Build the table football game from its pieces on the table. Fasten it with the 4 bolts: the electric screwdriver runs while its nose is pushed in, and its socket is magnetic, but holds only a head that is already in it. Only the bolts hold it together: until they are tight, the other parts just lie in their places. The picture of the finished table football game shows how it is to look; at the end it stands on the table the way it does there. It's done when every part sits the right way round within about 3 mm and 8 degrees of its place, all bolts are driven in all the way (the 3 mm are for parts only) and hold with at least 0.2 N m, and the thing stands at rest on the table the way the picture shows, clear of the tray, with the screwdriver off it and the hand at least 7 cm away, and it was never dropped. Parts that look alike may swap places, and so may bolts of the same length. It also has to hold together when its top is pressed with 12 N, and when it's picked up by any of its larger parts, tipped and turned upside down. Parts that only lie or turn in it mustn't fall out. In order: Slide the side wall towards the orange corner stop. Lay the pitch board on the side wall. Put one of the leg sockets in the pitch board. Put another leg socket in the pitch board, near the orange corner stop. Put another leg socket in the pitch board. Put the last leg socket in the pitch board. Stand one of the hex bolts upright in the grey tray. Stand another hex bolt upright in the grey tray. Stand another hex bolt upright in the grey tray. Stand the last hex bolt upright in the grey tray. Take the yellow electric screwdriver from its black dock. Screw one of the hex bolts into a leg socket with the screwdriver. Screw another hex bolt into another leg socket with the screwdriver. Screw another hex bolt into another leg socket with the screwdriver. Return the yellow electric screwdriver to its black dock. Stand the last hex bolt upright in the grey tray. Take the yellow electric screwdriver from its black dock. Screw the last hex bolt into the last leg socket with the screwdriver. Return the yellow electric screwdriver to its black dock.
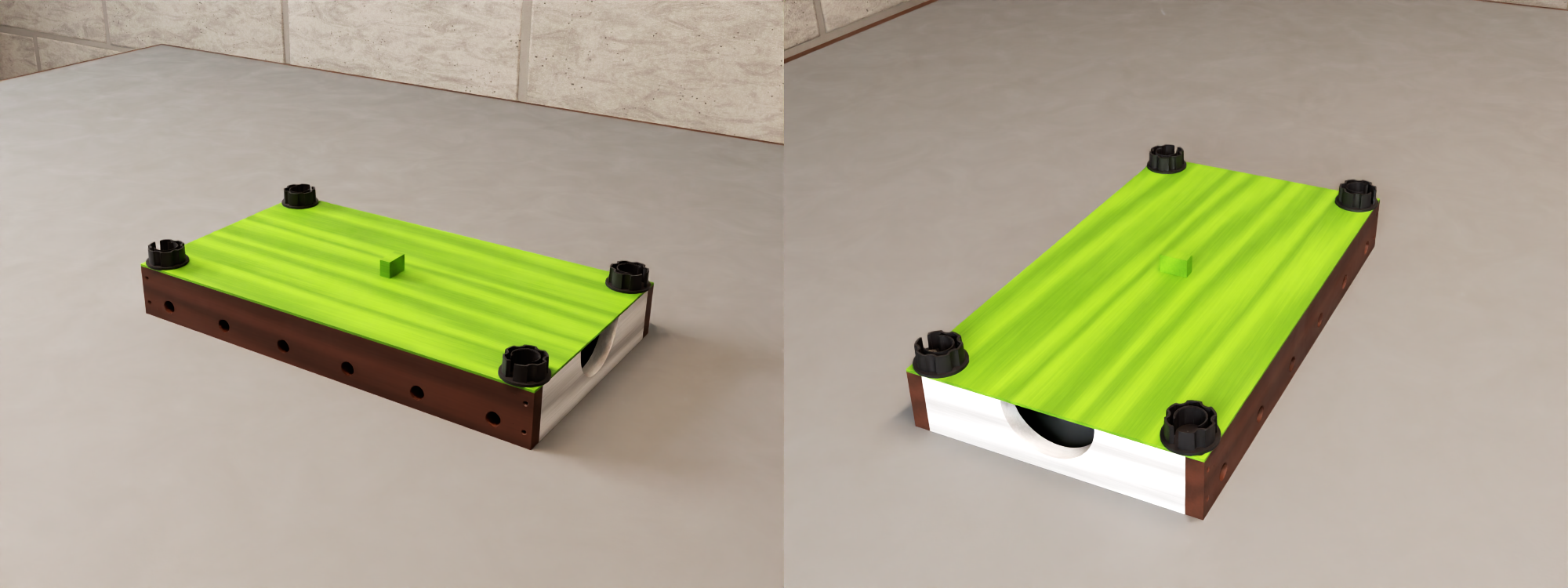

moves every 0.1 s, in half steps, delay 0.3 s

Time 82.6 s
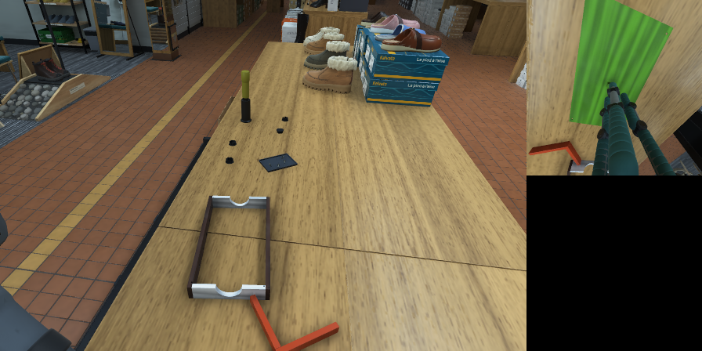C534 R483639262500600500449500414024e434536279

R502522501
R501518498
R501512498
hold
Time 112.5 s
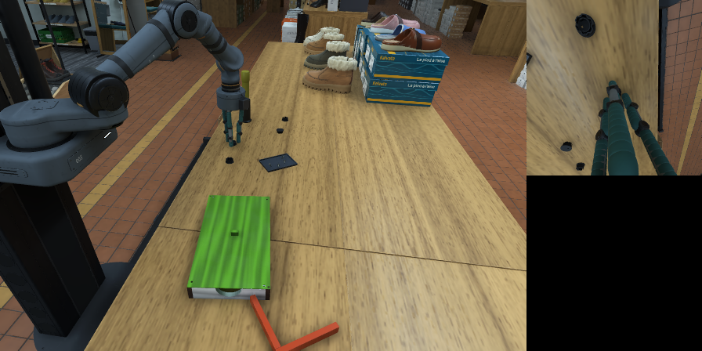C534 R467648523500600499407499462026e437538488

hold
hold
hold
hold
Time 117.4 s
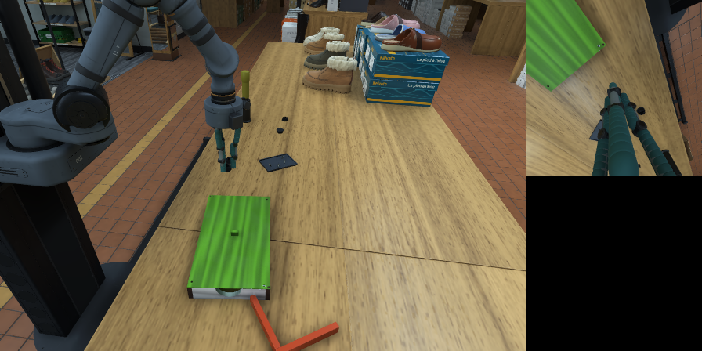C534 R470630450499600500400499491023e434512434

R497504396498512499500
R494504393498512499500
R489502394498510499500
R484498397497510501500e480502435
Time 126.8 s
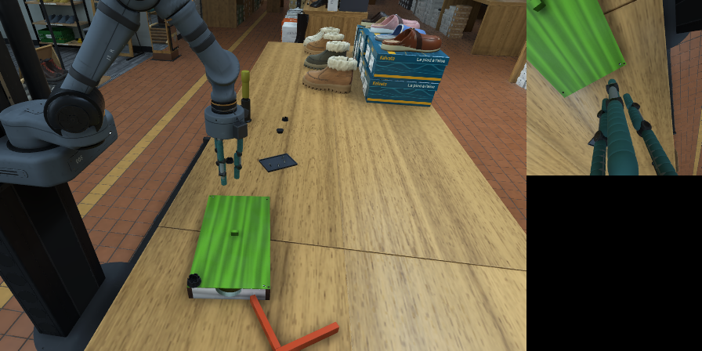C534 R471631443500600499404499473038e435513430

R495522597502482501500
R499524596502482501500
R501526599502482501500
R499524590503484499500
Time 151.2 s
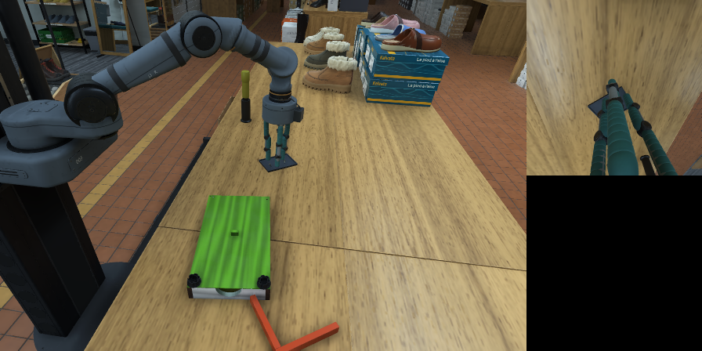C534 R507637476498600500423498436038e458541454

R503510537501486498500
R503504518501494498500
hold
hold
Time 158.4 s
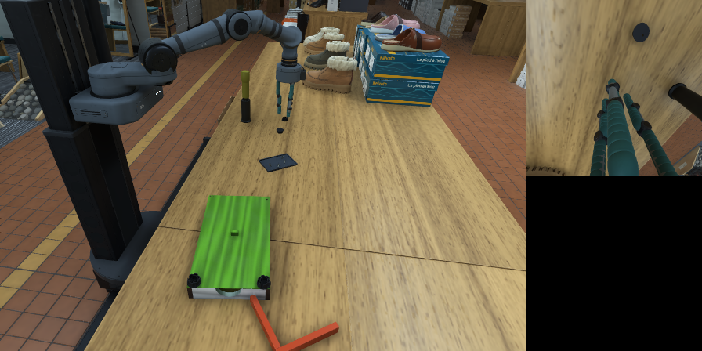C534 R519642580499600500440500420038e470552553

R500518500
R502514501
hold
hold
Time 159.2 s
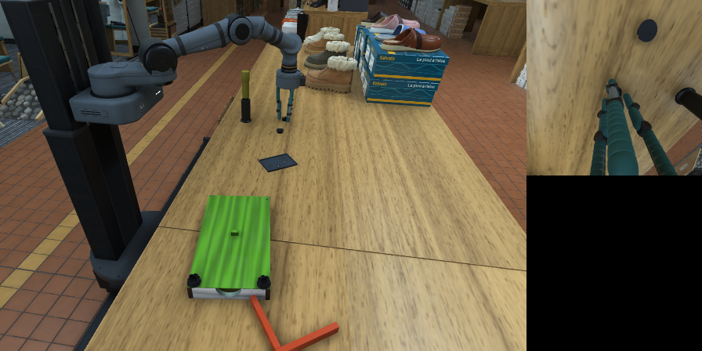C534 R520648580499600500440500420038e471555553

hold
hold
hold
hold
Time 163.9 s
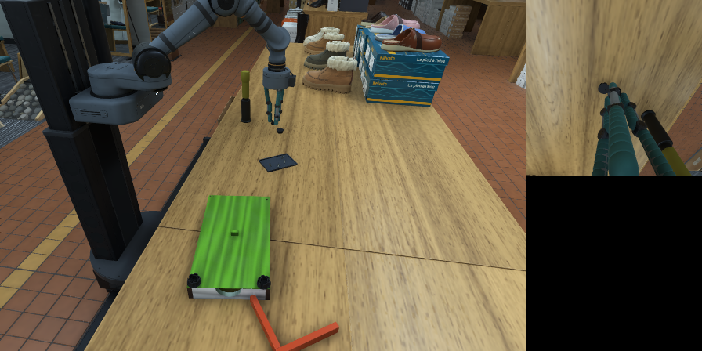C534 R506637545500600500429501430023e462528526

R465494405499512502500
R461494404497512501500
R461492404498512499500
R461492404500514500500
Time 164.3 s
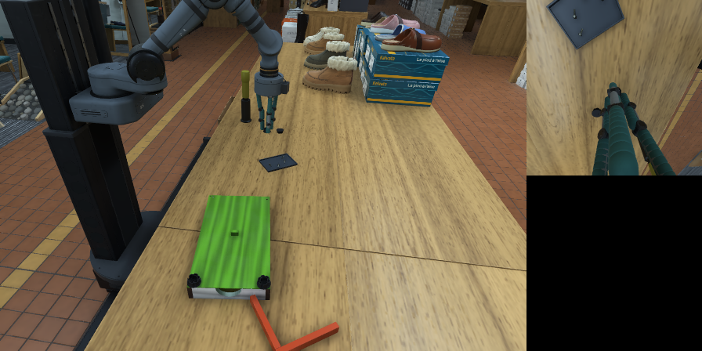C534 R499635525499600501423500437023e457522513

R463492403499514502500
R465490403499512502500e468490435
R462492406497512501500
R460494408498512499500
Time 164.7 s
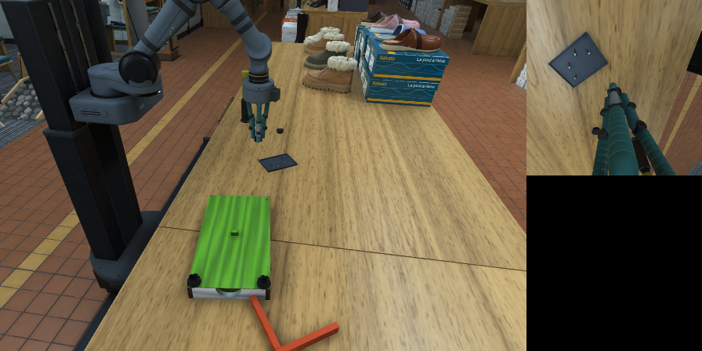C534 R490634504500600500417500444023e450517499

R463496405500512500500
R464496401499512502500
R466494401499512502500
R467492404499512502500
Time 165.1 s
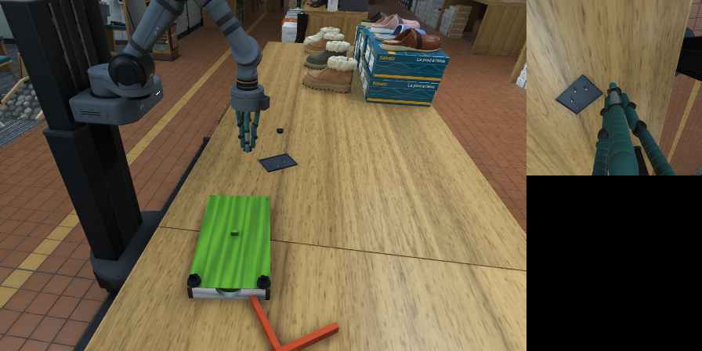C534 R482632483500600500412500452023e443514486

R468494408498512499500
R467498410498512499500
R466500408498512499500
R467500404500512500500
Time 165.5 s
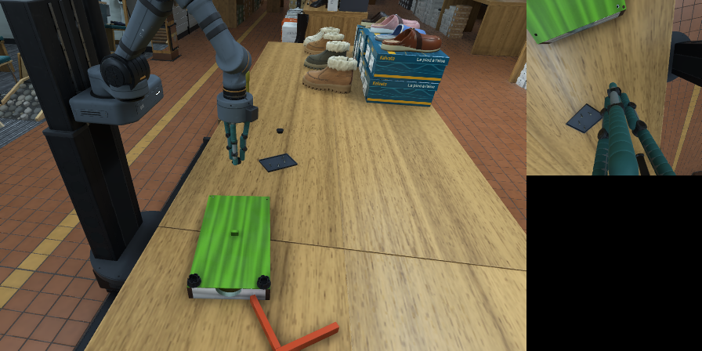C534 R474631462499600500408499460023e437514473

R466500408499512502500
R467502416497510501500
R475512438498508499500
R487522462
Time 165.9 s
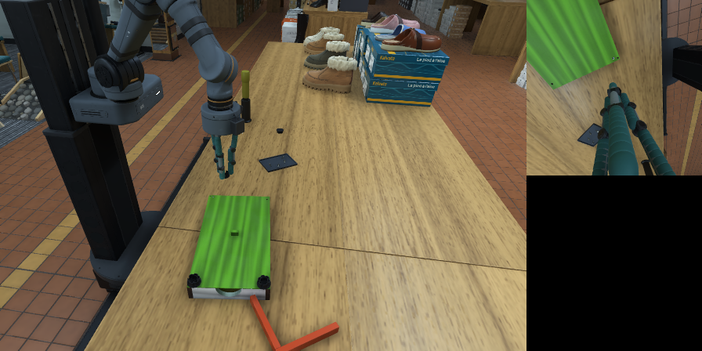C534 R467631442500600500405500469023e431515461

R495526482498502499500
R500522494
R500514500
hold
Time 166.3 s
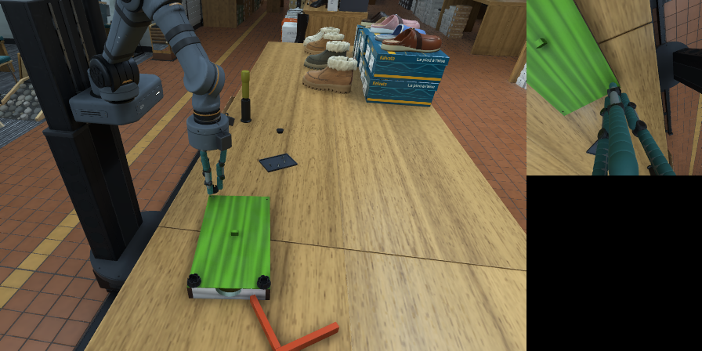C534 R462633429499600500403500474023e429517453

hold
hold
hold
hold
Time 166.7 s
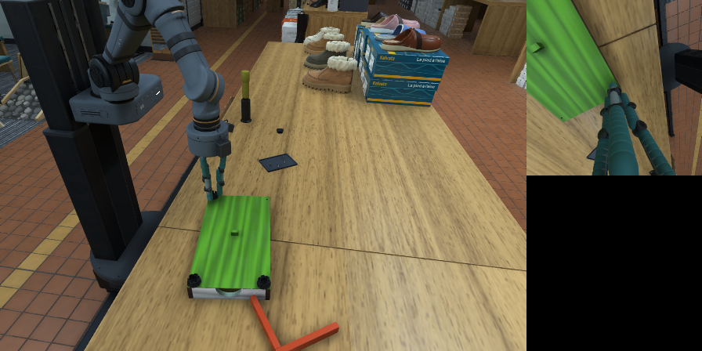C534 R462636428500600499403500475023e430519451

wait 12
R499502502
R499508502
R499510504
R501508503
R502506501
hold
R500504500
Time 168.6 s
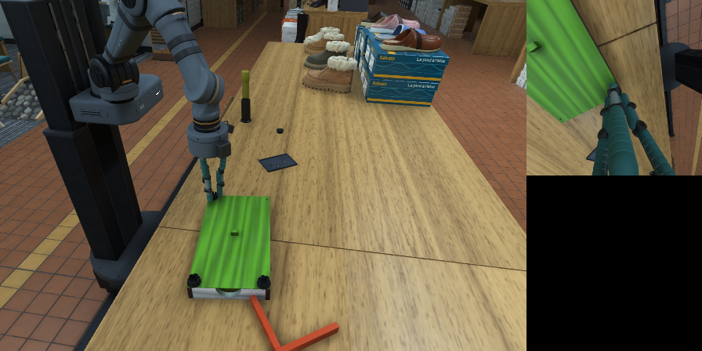C534 R462638428500600500403499475023e430519451

hold
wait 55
R499504497501500498514
R499504497500500500512
R500502500
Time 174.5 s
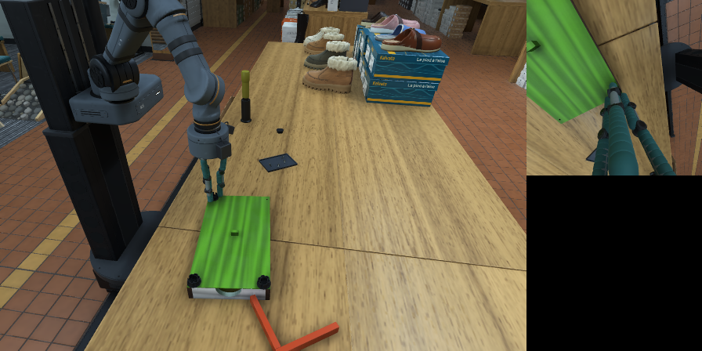C534 R462638428500600499403499475023e431520451

hold
hold
R499492502
R499480502501500498515
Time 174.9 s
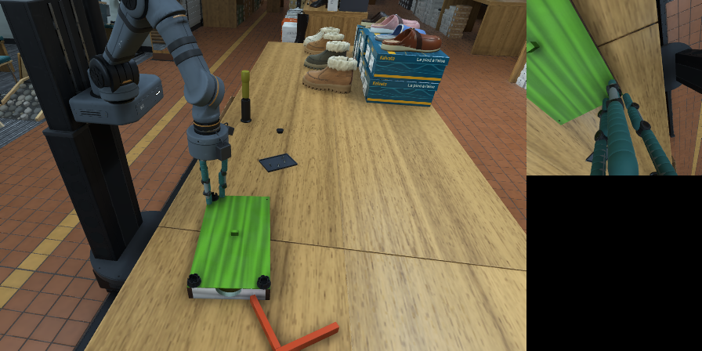C534 R462639428500600500403499475035e431520451

R506468521
R514464548
R527474575499502502500
R539490590497502501500e521488555
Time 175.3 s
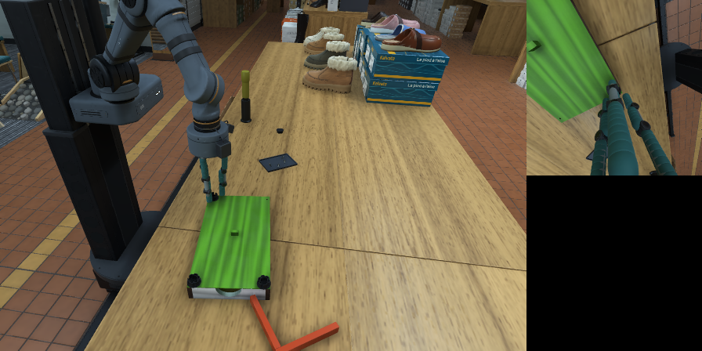C534 R462637429500600500403500475036e430519452

R543502595
R541506597500502500500
R538506600501502498500
R538504600
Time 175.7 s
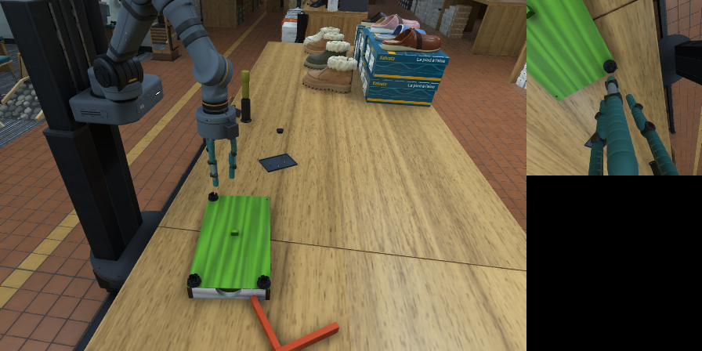C534 R467631443500600499403500476050e431514462

R534504599500502500500
R535508597500502500500
R534508599501502498500
R536504599499502497500
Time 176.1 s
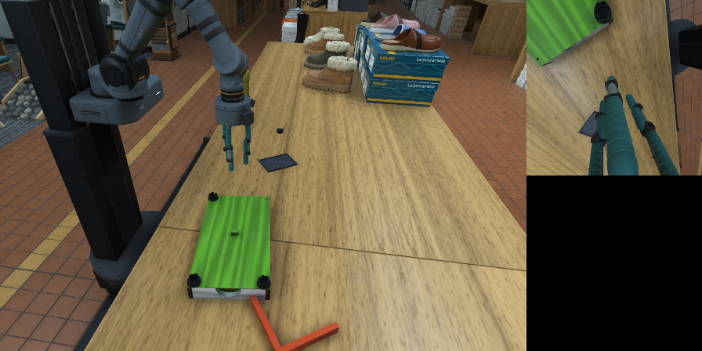C534 R476632464501600498403500477050e438513475

R538504600
R536510599
R535512597500502500500
R537510595
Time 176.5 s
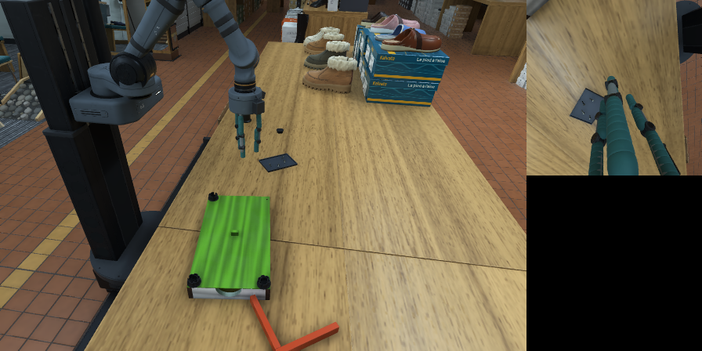C534 R483634485501600497402501479050e445514488

R542508595499502497500
R543506595
R543506595501502498500
R541508597501502498500
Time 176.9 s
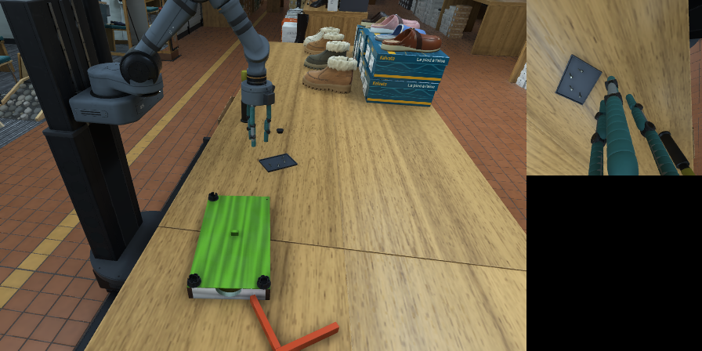C534 R491636506501600496402500480050e452518503

R538510600499502497500
R536510599
R535508595
R535508589501502498500
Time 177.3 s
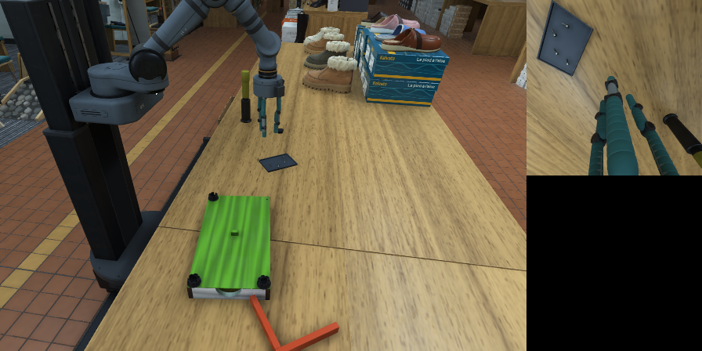C534 R501637527502600496402501481050e458523518

R525514567
R515520538
R507518513
R504508501
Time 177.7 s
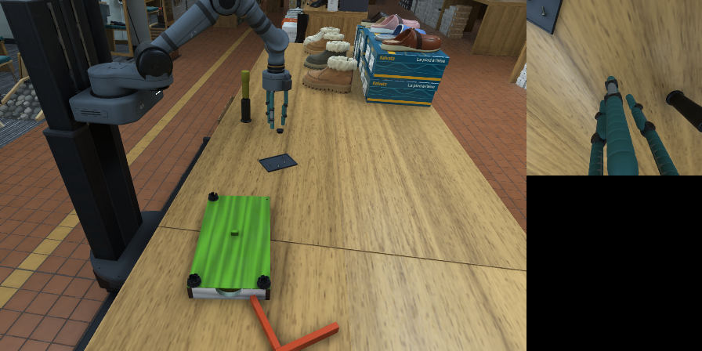C534 R508639548502600495402501483050e463530533

R500502500501500498500
hold
hold
hold
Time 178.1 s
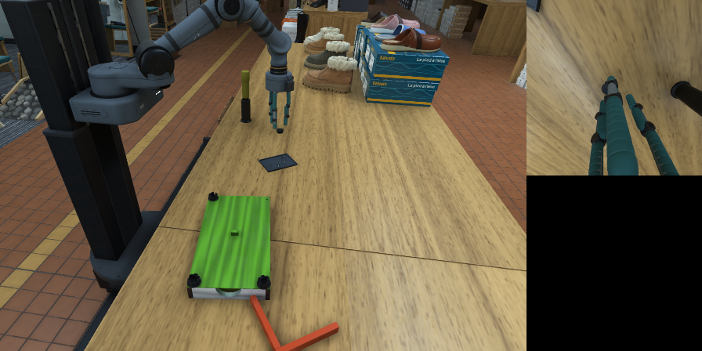C534 R510642553502600495401501483050e465534536

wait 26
R500502500
R503510499
R504520499
R504522499
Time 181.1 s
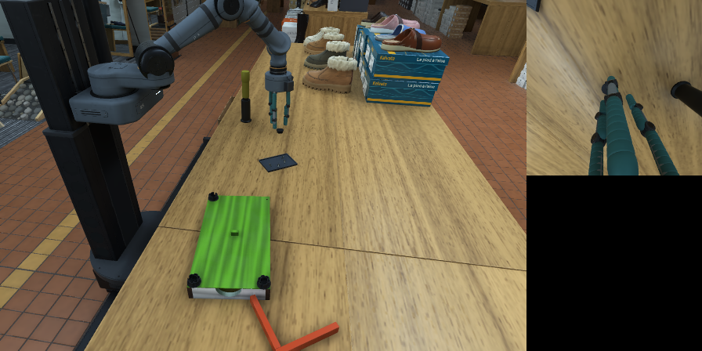C534 R510642553503600495401502483050e465534536

R503520499
hold
R500502500
hold
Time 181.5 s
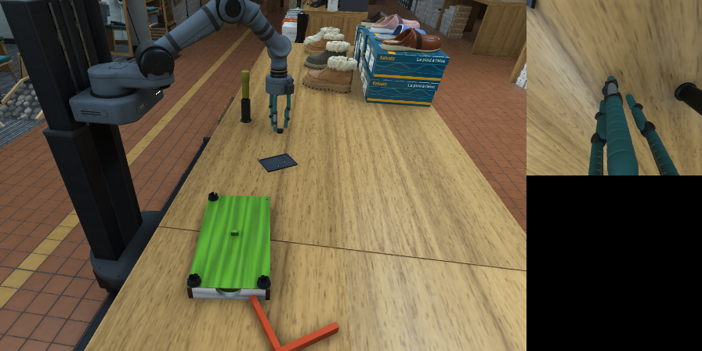C534 R511646553503600495401502483050e466536537

R500500500501500498482
R500500500
hold
R500500500
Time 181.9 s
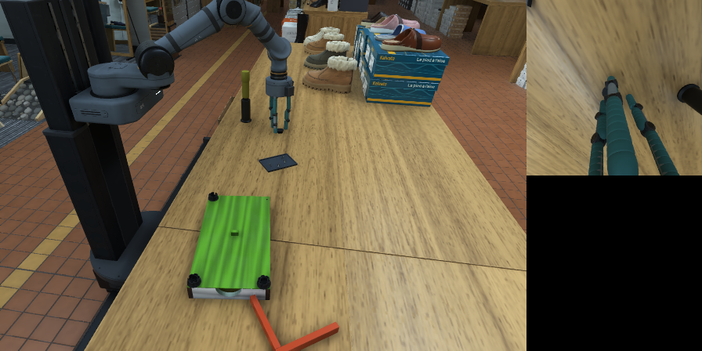C534 R511647553503600495401502483050e467537537

hold
hold
hold
hold
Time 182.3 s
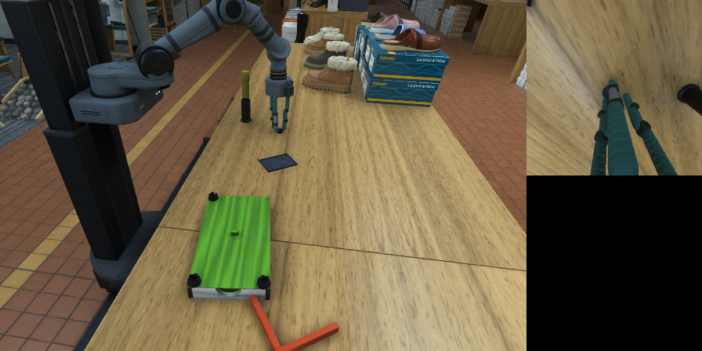C534 R511647553504600495402503483035e466536537

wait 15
R500492500
R500482500
R497478497504502501500
R494482492510504503500e496490467
R496484486518508503500
R495484484524510505500
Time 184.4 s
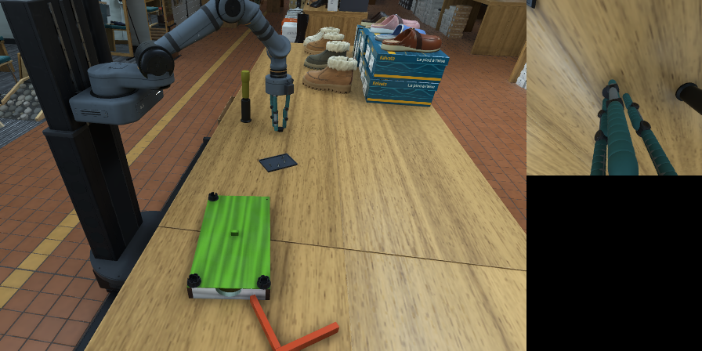C534 R511645553504600495401503483035e466535536

R493484483527512506500
R494486486527512508500
R493488483527512508500
R493490481527512506500
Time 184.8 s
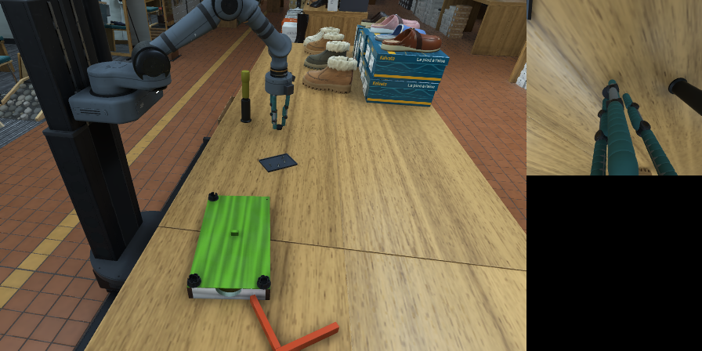C534 R510641550501600508401502490035e465532528

R494492479527512508500
R491496481527510508500
R493498483527510508500
R490498484526510510500
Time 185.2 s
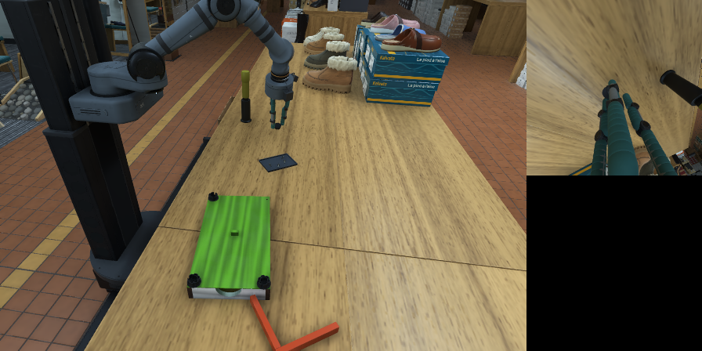C534 R508638546498596527400498499035e465531516

R493496483526512510500
R496498480526512510500
R496500480526510510500
R496502480526510510500
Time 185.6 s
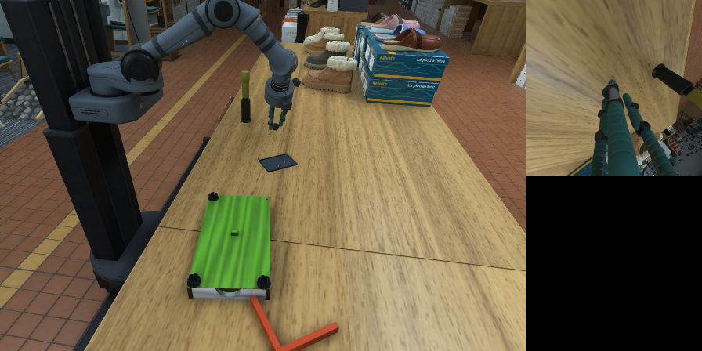C534 R506638542494589545401491505035e466533504

R495504482526508512500
R494504479524508512500
R493504481526510512500
R493504481526510512500
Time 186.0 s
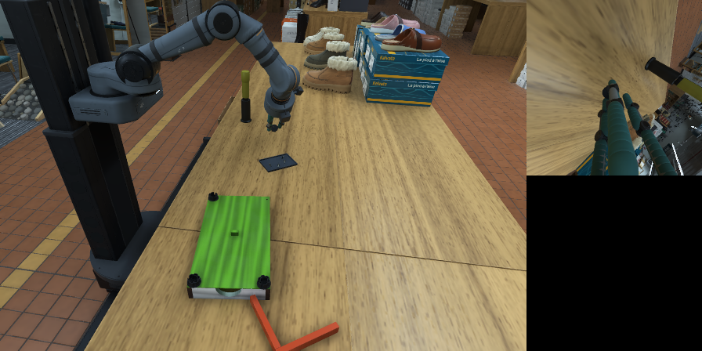C534 R506638538492578562402482510035e468539494

R493508481524508512500
R493510481524506512500
R493512483525506514500
R491514482525508514500
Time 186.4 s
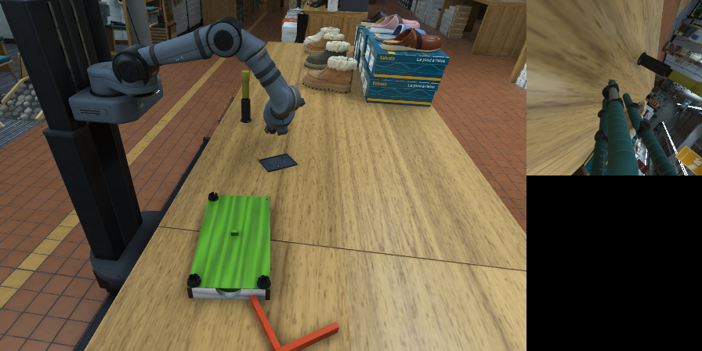C534 R504639534490565576405471512035e470548484

R493514483523508513500
R493512483522506511500
R493510487516504509500
R496506492511502505500
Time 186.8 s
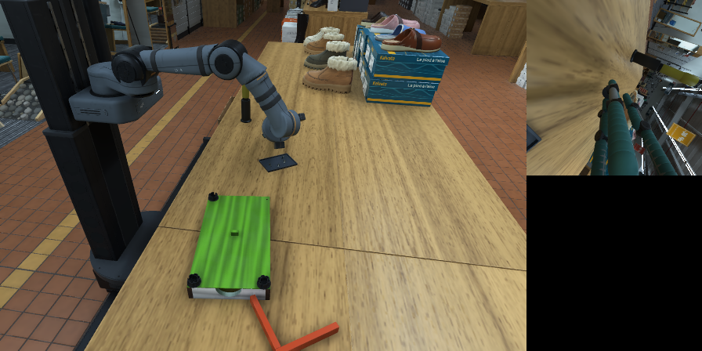C534 R503641530489549587409460511035e472560476

hold
R500502500
R500502500500502500500
hold
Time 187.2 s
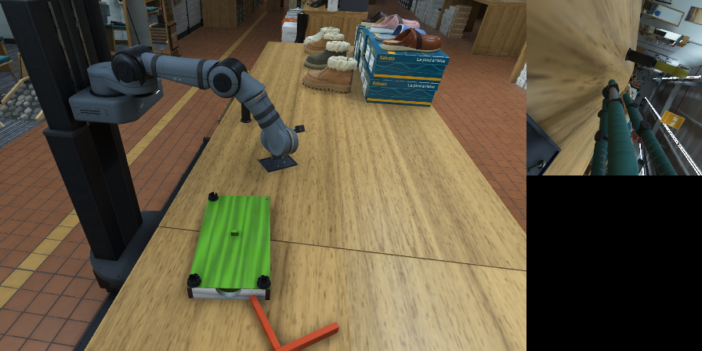C534 R502643528488538592412454508035e471571471

R500500500500500500500
R500500500
hold
hold
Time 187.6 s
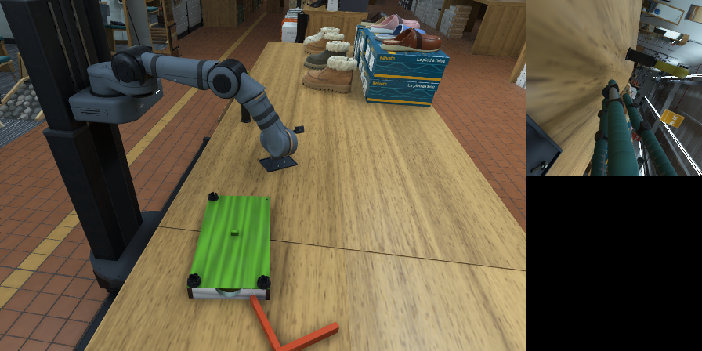C534 R502643528489538592412454509035e471572471

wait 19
R500502500
R500506500
R500508500
R500506500500500500515
R500504500500500500509
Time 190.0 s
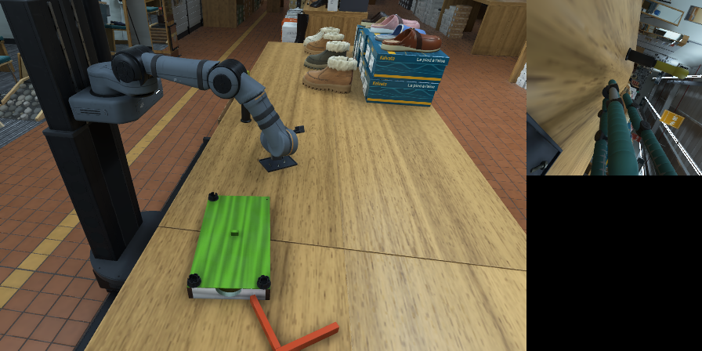C534 R502643528489538592412454508035e471572471

hold
hold
R500500500500500500504
R500498500497500501500
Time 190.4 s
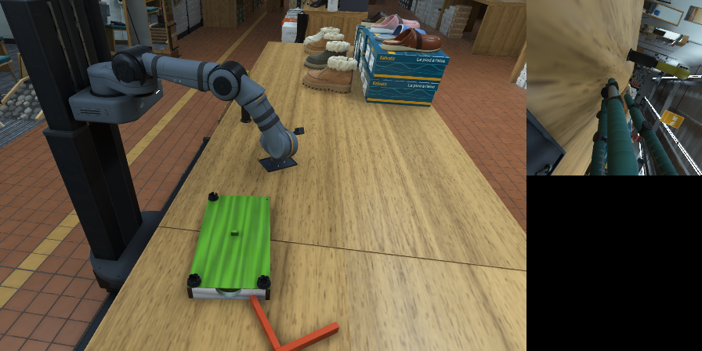C534 R502645528488538592412454508045e471573471

R500498500492500500500
R500498500484500497500
R500496500476500497500
R498494499470500495500
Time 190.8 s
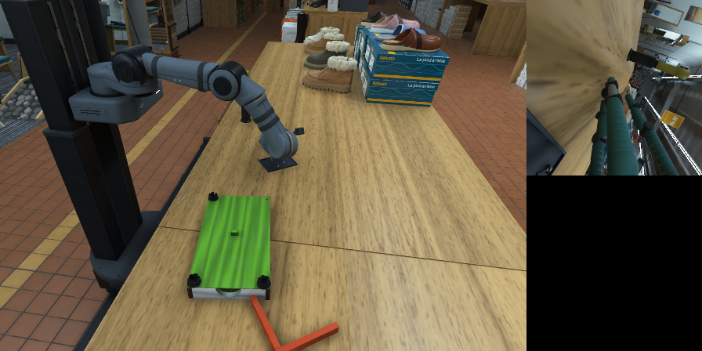C534 R502645528488539591412454508049e471573471

R499496497468500496508
R501496498466500496500
R500498500466498496500
R499498502463498497500
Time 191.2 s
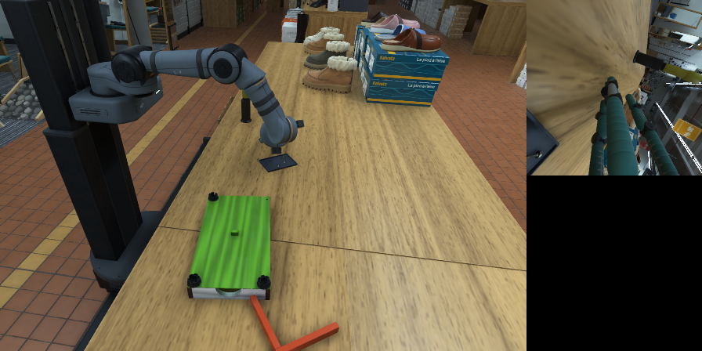C534 R502644528490553584411458516048e471560474

R499500502463498497500
R502500501466498496500
R502500501466500496500
R501500498466500496500
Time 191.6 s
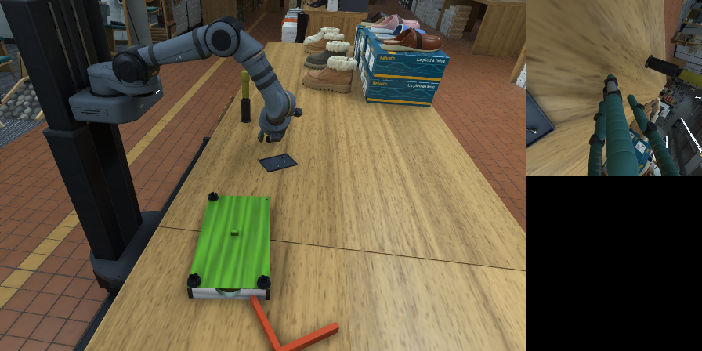C534 R502643527492573568410466526056e469545482

R500500500464498495500
R500500500463498497500
R500502500463500497500
R501502498466500496500
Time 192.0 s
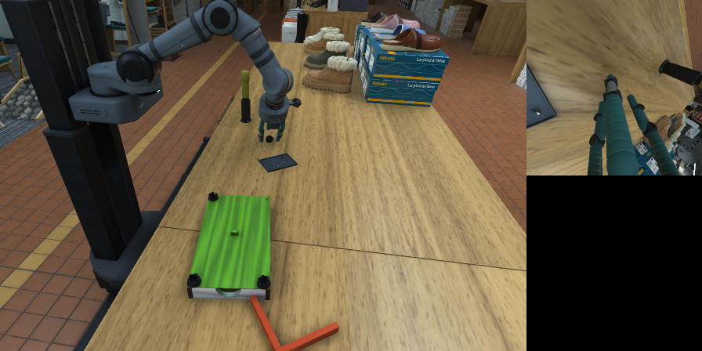C534 R502644527494588547409476533056e466535493

R499502497466500496500
R499502497468500496500e491492556
R500502500470498497500
R500502500477498499500
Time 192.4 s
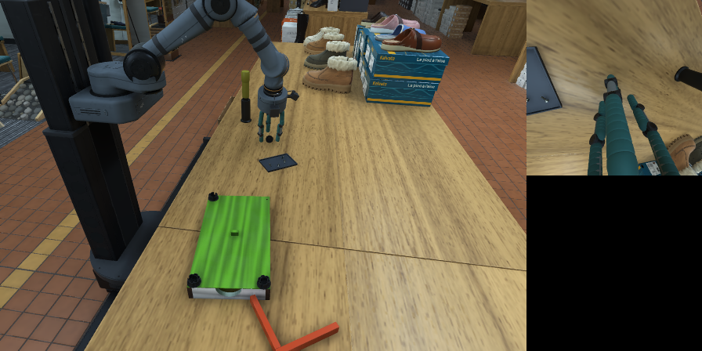C534 R502644527497597523408488538056e464528505

R500502500484500499500
hold
hold
hold
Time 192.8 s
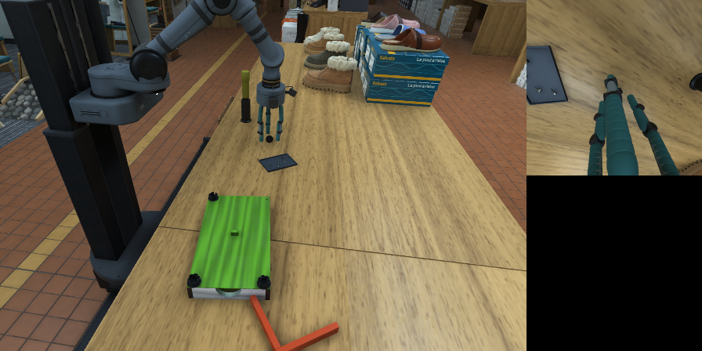C534 R502644527500600503408498538056e463527516

hold
hold
hold
hold
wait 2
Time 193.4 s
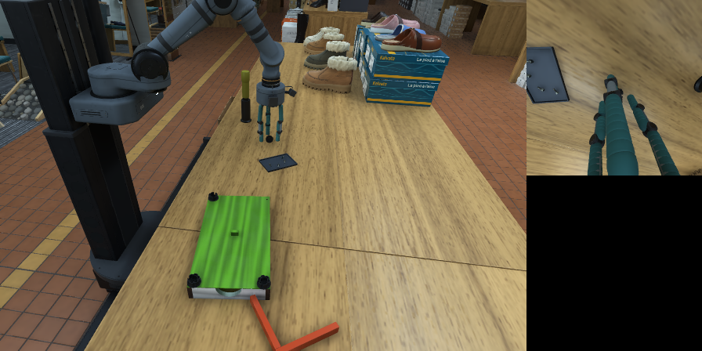C534 R501644527500600500408500539056e463527518

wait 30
R503500499
R504498493
R505498489
R506498487
R504498487
R504498489
R502500488
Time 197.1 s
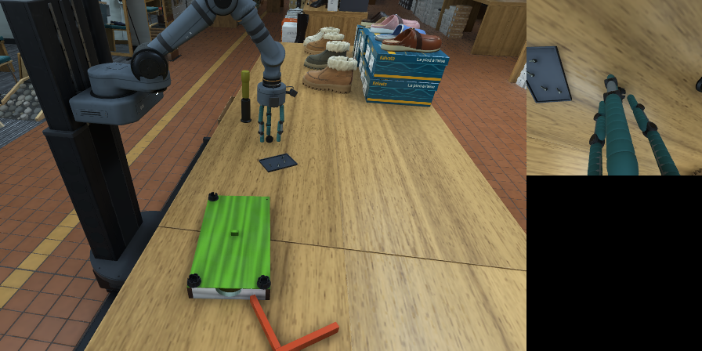C534 R502644525500600500408500539056e463527517

R502500488
R502500488
R502498488
R502498488
